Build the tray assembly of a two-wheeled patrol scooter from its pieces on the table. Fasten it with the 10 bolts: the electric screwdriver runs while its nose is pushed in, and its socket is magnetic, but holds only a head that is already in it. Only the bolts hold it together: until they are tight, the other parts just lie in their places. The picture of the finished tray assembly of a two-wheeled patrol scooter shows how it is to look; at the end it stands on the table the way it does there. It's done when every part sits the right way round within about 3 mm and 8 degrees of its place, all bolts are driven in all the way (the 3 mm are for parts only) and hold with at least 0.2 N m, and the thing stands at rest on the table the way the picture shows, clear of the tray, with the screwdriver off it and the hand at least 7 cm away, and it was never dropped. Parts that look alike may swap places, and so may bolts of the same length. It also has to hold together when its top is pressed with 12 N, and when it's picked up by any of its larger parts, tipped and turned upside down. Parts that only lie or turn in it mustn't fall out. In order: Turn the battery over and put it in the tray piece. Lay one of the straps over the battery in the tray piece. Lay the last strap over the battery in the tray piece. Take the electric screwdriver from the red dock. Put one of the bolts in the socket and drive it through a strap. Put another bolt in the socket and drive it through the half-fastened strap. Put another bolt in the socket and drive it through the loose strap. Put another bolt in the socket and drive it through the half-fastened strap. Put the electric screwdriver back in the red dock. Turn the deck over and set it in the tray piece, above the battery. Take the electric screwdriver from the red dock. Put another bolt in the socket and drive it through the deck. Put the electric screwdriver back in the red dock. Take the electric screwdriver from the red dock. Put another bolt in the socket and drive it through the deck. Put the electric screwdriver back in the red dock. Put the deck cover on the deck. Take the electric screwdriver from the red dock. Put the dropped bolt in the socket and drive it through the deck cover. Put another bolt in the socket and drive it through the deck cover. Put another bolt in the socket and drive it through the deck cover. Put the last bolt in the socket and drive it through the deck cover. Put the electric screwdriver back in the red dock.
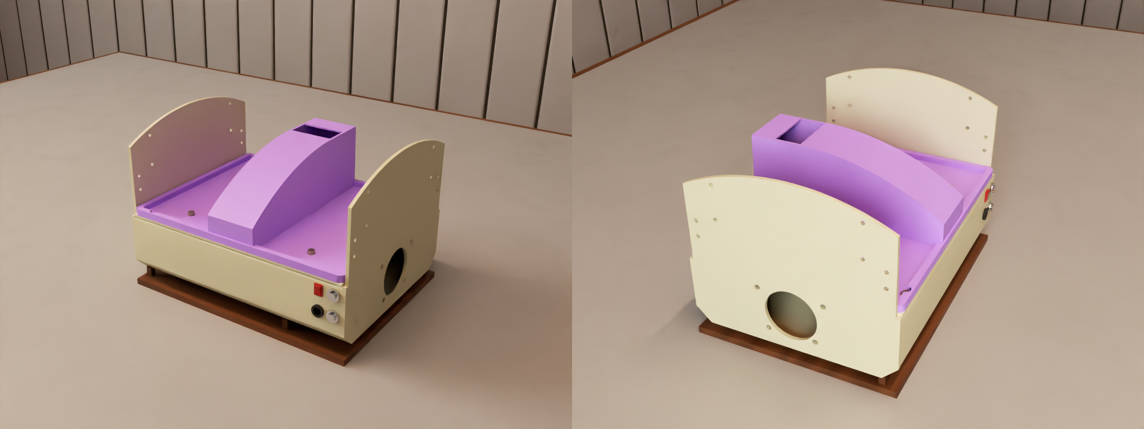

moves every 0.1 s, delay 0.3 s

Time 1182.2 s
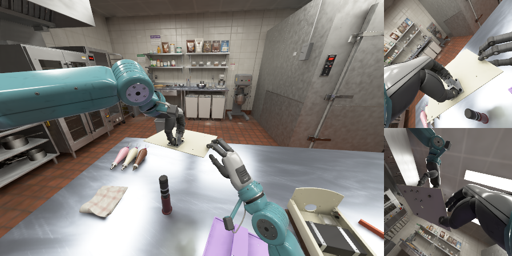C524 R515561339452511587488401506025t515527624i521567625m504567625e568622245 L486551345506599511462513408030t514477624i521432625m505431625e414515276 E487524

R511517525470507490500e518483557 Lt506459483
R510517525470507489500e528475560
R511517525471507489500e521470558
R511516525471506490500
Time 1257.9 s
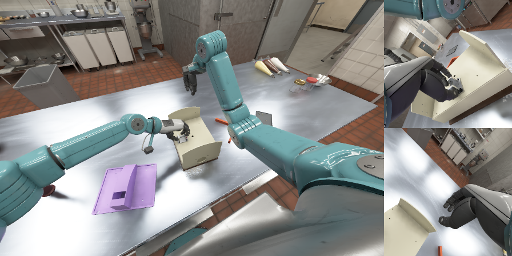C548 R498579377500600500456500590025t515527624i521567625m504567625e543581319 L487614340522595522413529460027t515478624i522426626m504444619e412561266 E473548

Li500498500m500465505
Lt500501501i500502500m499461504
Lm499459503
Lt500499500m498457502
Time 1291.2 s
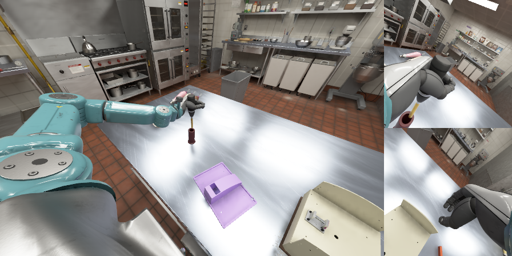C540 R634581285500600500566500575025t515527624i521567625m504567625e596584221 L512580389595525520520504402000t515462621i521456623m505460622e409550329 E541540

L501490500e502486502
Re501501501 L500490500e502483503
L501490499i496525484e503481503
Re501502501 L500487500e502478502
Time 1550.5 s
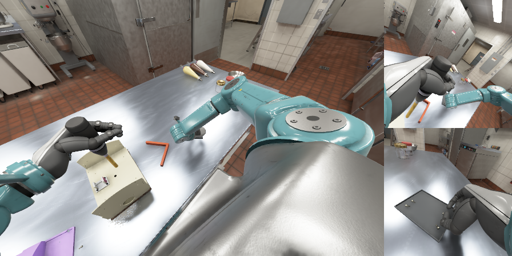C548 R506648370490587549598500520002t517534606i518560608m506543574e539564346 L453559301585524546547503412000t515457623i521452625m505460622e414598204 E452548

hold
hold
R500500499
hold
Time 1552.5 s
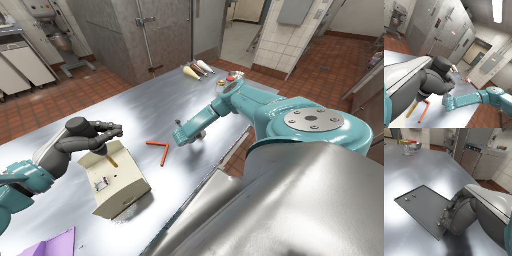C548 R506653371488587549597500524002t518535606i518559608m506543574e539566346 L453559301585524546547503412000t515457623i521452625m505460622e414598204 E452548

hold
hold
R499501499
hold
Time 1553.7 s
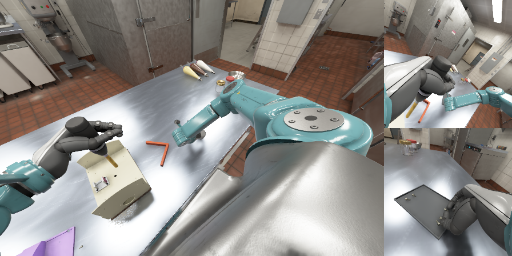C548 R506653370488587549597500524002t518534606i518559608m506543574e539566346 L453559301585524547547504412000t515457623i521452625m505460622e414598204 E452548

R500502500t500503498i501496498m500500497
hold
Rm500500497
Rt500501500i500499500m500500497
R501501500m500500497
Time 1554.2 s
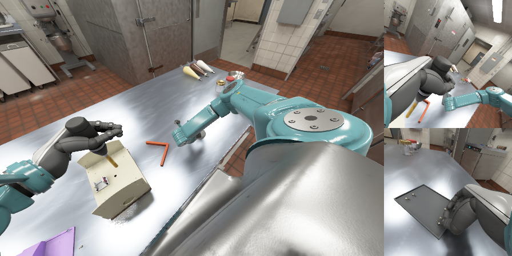C548 R506653370488587549597500524000t518535606i518558607m506543574e539567345 L453559301585524546547503412000t515457623i521452625m505460622e414598204 E452548

R500500500t500501500i500499500m500500497
Rt499501500m500500497
Ri500499500m500500497
Rt499501500m500501498
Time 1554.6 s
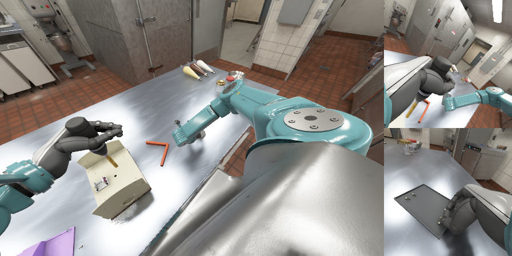C548 R506654370488587549597500524000t519538605i519555606m506543569e539567345 L453559301585524546547503412000t515457623i521452625m505460622e414598204 E452548

Rt500502500i500499500
Rm500501499
Ri500499500
Ri500499500
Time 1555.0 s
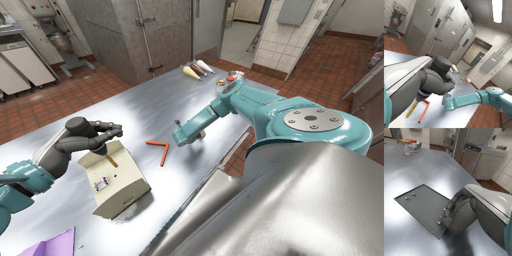C548 R506654370488587549597500524000t518538605i519554606m507544565e539567345 L453559301585524546547503412000t515457623i521452625m505460622e414598204 E452548

hold
R501501500t499501500
Ri500499500
hold
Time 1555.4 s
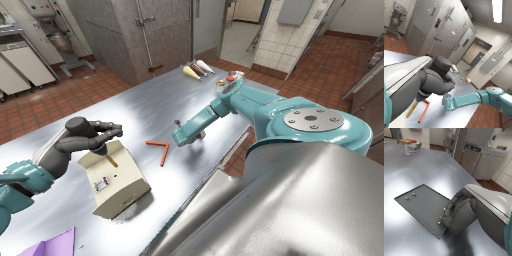C548 R506654370488587549597500524000t519540605i519554606m507545564e538567345 L453559301585524546547503412000t515457623i521452625m505460622e414598204 E452548

hold
Ri500498500
hold
Rt499502500
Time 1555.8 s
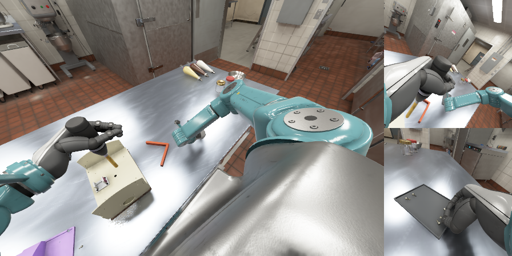C548 R506654370488587549597500524000t519540605i519554606m507545564e539567345 L453559301585524547547504412000t515457623i521452625m505460622e414598204 E452548

hold
R500502500
Rt500503499
R500501500500500501500
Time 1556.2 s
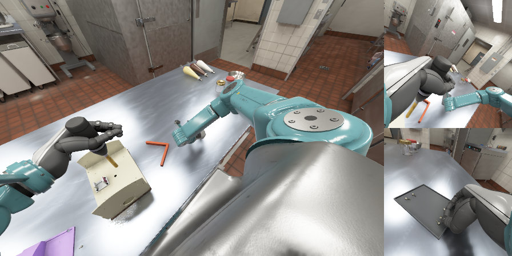C548 R506654370488587549597500524000t518540605i519553607m507545564e539567345 L453559301585524547547504412000t515457623i521452625m505460622e414598204 E452548

R501500500
hold
R500499500
R500499500i501497499
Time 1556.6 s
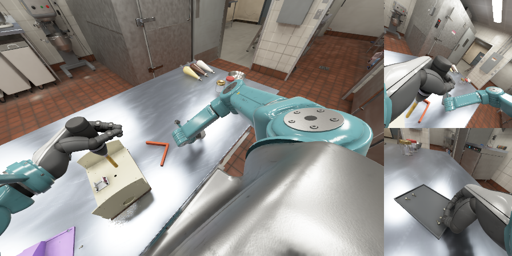C548 R506654370488587549597500524000t518540605i519553607m507545564e539567346 L453559301585524547547504412000t515457623i521452625m505460622e414598204 E452548

R500498500
R500496500
R500493500
R500492500
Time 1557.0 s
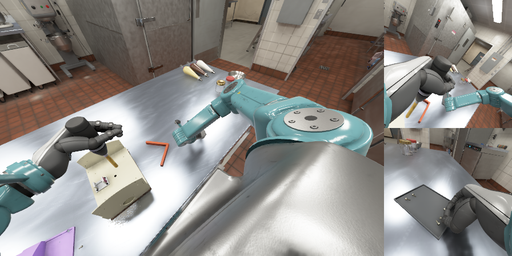C548 R506653370488586549597501524000t518540606i519553607m507545564e539566346 L453559301585524546547503412000t515457623i521452625m505460622e414598204 E452548

R501492500
R501495500
R500498500
hold
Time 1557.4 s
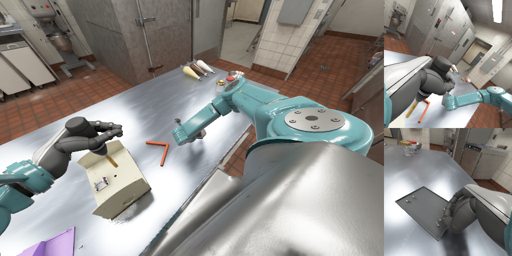C548 R506651370487586549597501524000t518540606i520553607m507545564e540565346 L453559301585524546547504412000t515457623i521452625m505460622e414598204 E452548

hold
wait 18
Rt501503499
hold
hold
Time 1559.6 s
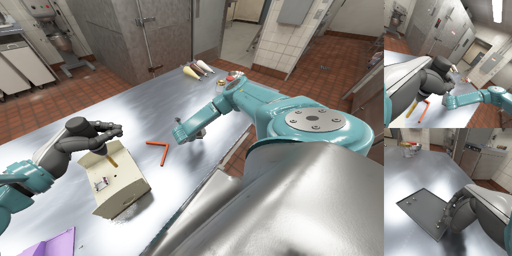C548 R506650370488586549597501524000t518540606i520553607m507545564e541564346 L453559301585524546547503412000t515457623i521452625m505460622e414598204 E452548

hold
hold
hold
hold
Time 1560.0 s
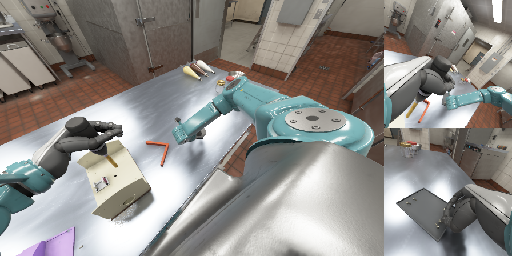C548 R506650370488586549597501524000t519540606i520553608m507545564e541564346 L453559301585524546547503412000t515457623i521452625m505460622e414598204 E452548

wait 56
R500499500
R500490501
R500477501
R496465499503497502500
R490457496507491505500
R483455494512485508500
R478456492516481510500
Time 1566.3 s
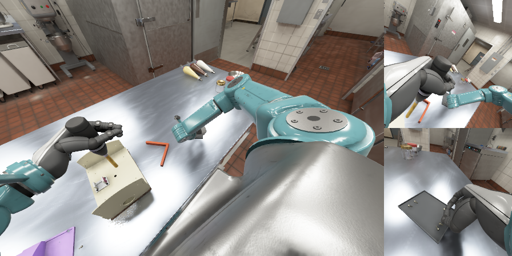C548 R506645371488586549597501524000t519540606i520553608m507545564e542562347 L453559301585524546547503412000t515457623i521452625m505460622e414598203 E452548

R475456491517479511500 L501497507
R475456491518478512500 L501493517
R475457491518478512500 L503489528500499501500e499489527
R473458491517478512500 L505486536e491479531
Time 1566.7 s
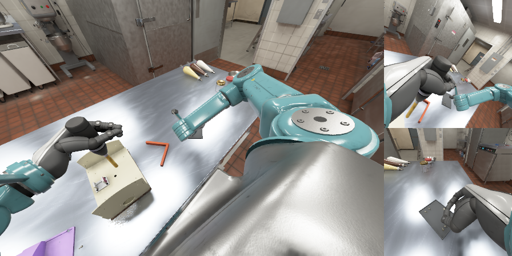C548 R499626369468576557590505543000t519540606i520553608m507545564e548555348 L453559301585524546547504412000t515457623i521452625m505460622e414598204 E452548

R471463490516478513500 L506486541500499500500e483469531
R469471489515478515500 L504486543500498500500e484466531
R465481488513478517500 L503486544
R459490486511478518500 L503485544
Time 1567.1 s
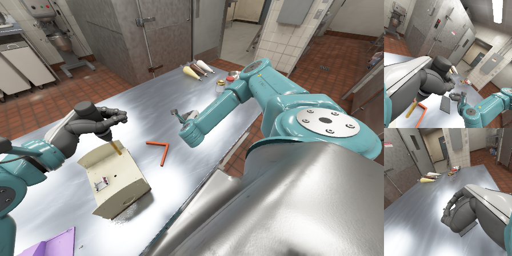C548 R487606365438553559571504570000t519540606i520553607m507545564e553551349 L455555312585524547547504412000t515457623i521452625m505460622e413593214 E452548

R454498485509477519500e479509502 L503487544500498500500
R452502485508477520500 L503489544e510475531
R451504486507477520500 L503490544500498501500e505466528
R452506486506478519500e474522496 L502488543500498501500e503460527
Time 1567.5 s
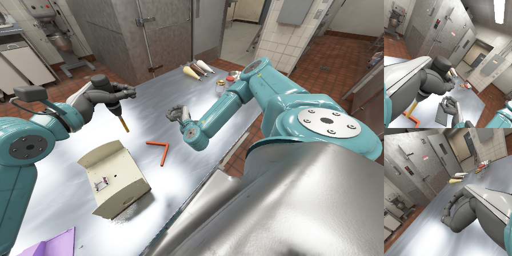C548 R470596359413525542544502590000t519540606i520553607m507545564e552551349 L457549331585524548548504412000t515457623i521452625m505460622e411581228 E452548

R465512490504482516500t501503498 L501489536500498500500e503463522
R483518496502487512500 L500491527e503470515
R495514498501492507500 L499494515
R500507499
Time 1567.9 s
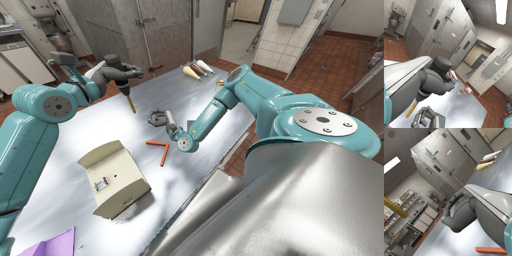C548 R449596352401494512512500599000t519540606i520553607m507545564e540558348 L458544350584523549550504413000t515457623i521452625m505460622e414567241 E452548

R500502500500499500500
L500499500500499501500
L500500500
hold
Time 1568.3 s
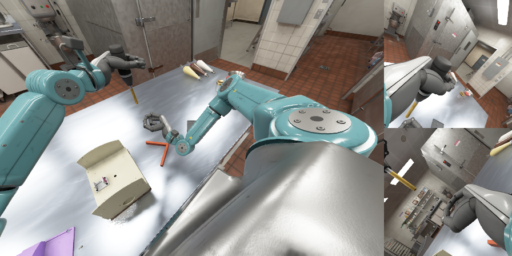C548 R445600350402482499499498600000t519540606i520553607m507545564e536563347 L459542357584523550551504414000t515457623i521452625m505460622e416559246 E452548

hold
hold
hold
hold
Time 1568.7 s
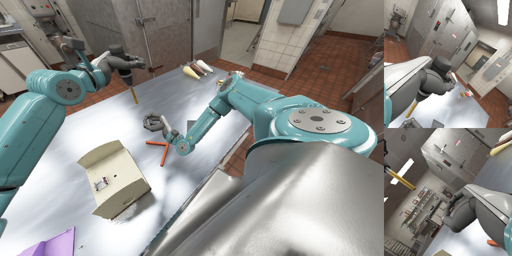C548 R445600350402482498499498600000t519540606i520553607m507545564e536563347 L459542357583523551551504414000t515457623i521452625m505460622e416559246 E452548

hold
hold
hold
L500499500
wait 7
Rt500504498
hold
hold
hold
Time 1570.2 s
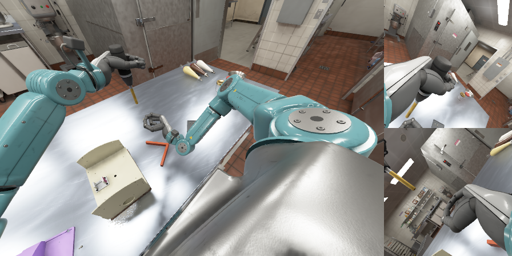C548 R445600350402482499499498600000t519540606i520553607m507545564e536563347 L458542357583523551551504414000t515457623i521452625m505460622e416559246 E452548

Ri500497499
hold
hold
hold
hold
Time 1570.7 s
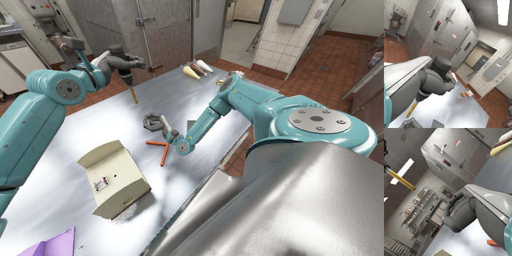C548 R445600350402482499499498600000t519541606i520553607m507545564e536563347 L459542357583523551551504414000t515457623i521452625m505460622e416559246 E452548

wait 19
L500501500e498498499
L498509502500497500500e497500497
L496519503500493500500e498506496
L494526504500490500500e501512495
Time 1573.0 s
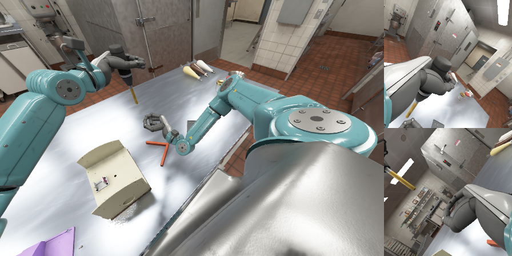C548 R445600350402482499499498600000t519540606i519553608m507545564e536563347 L459542357583523551551504414000t515457623i521452625m505460622e416559246 E452548

Re503502499 L494529506499489500500e504516497
L496526506499490501500e507516499
L498520504500491501500e507514499
L499511502
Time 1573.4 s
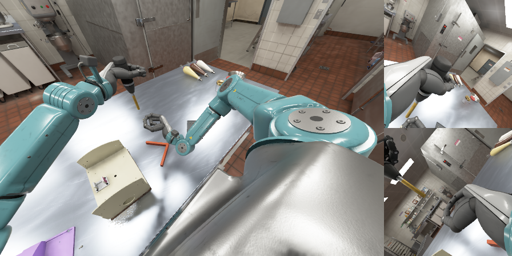C548 R445601350402483499499498600000t519540606i519553608m507545564e536563347 L457550359578522558559504419000t515457623i521452625m505460622e415562244 E452548

hold
hold
hold
hold
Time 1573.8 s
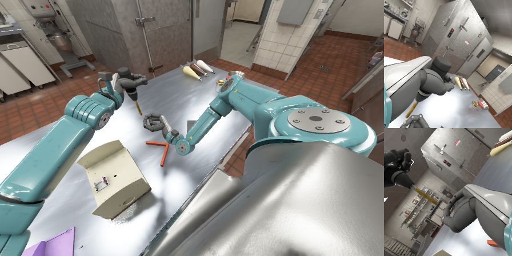C548 R445600350402482499499498600000t519540606i519553608m507545564e537563347 L455558361571522567568504427000t515457623i521452625m505460622e418568244 E452548

hold
hold
hold
Ri500498499
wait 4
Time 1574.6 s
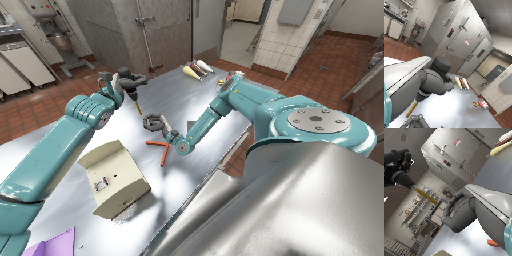C548 R445601350402483499499498600000t519540606i519553608m507545564e537563346 L455558361571523567568504427000t515457623i521452624m505460622e418568244 E452548

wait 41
Li496533477
hold
hold
hold
hold
hold
hold
hold
hold
hold
hold
hold
hold
Rt500504497
hold
hold
L500501500499498500500
L501503500499496500500e504504500
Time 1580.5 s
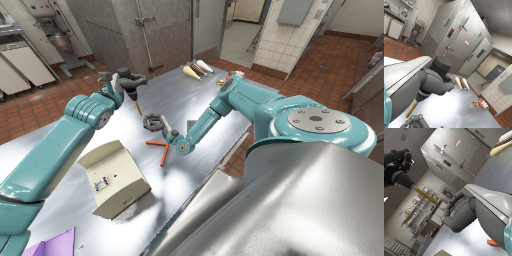C548 R445601350402483499499498600000t519541606i519553608m507545564e537563346 L455558361571523567568504427000t515457623i521452625m505460622e418568244 E452548

L502504499500495501500
L502504499500495501500e504506500
L502504499500495500500
L501505499499496500500e503504500
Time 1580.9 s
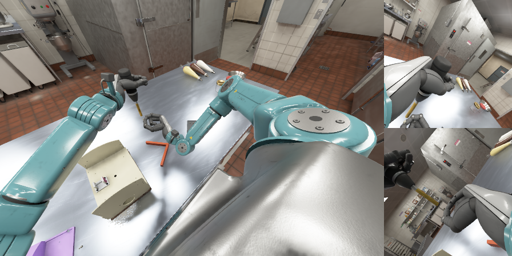C548 R445601350402482499499498600000t519541606i519553608m507545564e537564346 L455559361568523569571504429000t515457623i521452625m505460622e419569244 E452548

L501505499499497500500e501501499
R500499500 L500504500e498498499
L500504500e497497500
L499502500e496495500
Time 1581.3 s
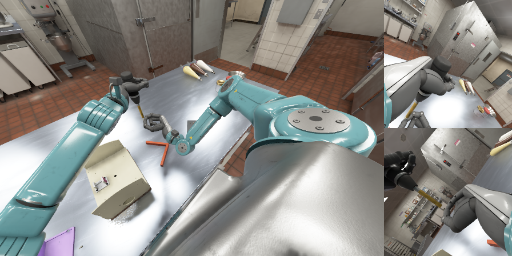C548 R445601350402482499499498600000t519541606i519553608m507545564e537563346 L455561361564523574575503434000t515457623i521452625m505460622e421572243 E452548

L499501500500500501500e495494500
hold
L500500499e496495500
L501500499e495493500
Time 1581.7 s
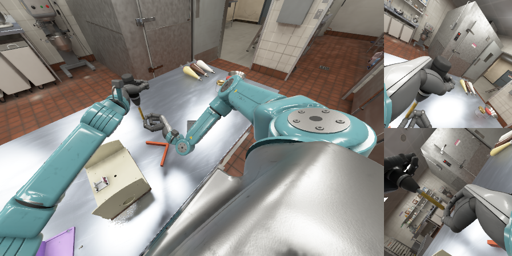C548 R445600350402482499499498600000t519541606i519553608m507545564e537563346 L455563361563523574576503435000t515457623i521452625m505460622e420571243 E452548

hold
L501500500e497494501
Le497493501
L501499501e497493501
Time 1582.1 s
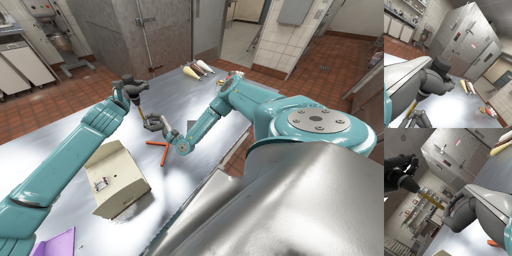C548 R445600350402482499499498600000t519541606i519553608m507545564e537563347 L455563361563523574576504435000t515457623i521452625m505460622e419570243 E452548

Le497493502
L500500501e497493501
L499500500e496493500
L499499499
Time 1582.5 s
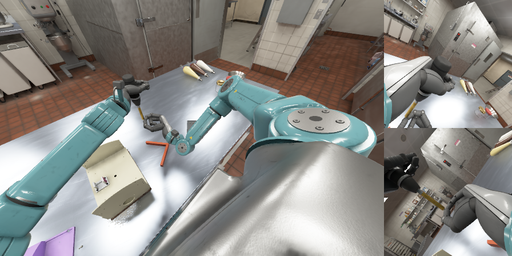C548 R445600350402482499499498600000t519541606i519553608m507545564e537563347 L456563361563523574576504435000t515457623i521452625m505460622e418567244 E452548

L499499499e496494500
L500500499e496492500
hold
L501499498e496493500
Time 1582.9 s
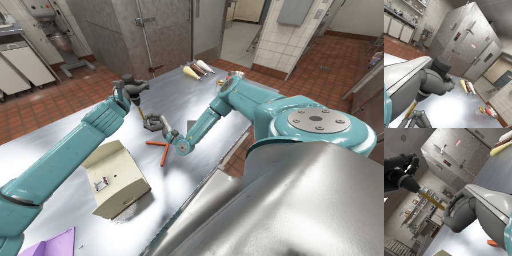C548 R445600350402482499499498600000t518541606i519553608m507545564e537563347 L455563361563523574576504435000t515457623i521452625m505460622e417565244 E452548

hold
L501498500e497492501
hold
L500499501
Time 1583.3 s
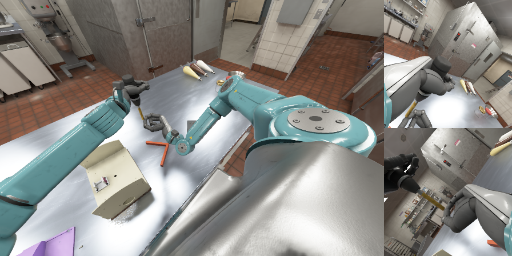C548 R445601350402482499499498600000t518540606i519553608m507545564e537563346 L456564361563523574576504435000t515457623i521452625m505460622e415563244 E452548

hold
L499500500
L499500500
L499500499
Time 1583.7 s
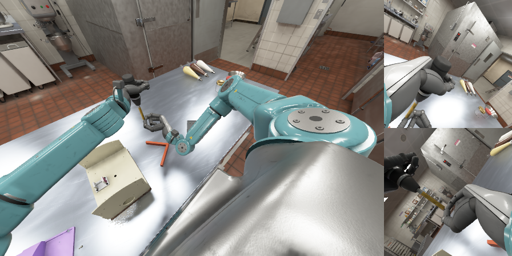C548 R445600350402483499499498600000t518540606i519553608m507545564e537563346 L456563361563523574576504435000t515457623i521452625m505460622e415562244 E452548

L499500499
L499500498
hold
L501500499
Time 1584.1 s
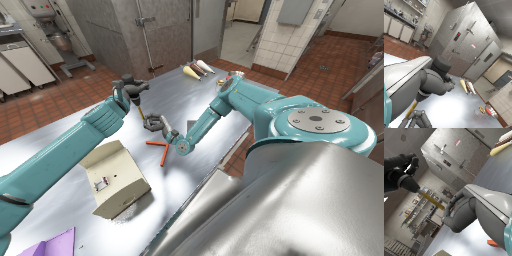C548 R445601350402483499499498600000t518541606i519553608m507545564e537563346 L455563361563523574576504435000t515457623i521452625m505460622e415562244 E452548

L502500500
hold
L501500501
hold
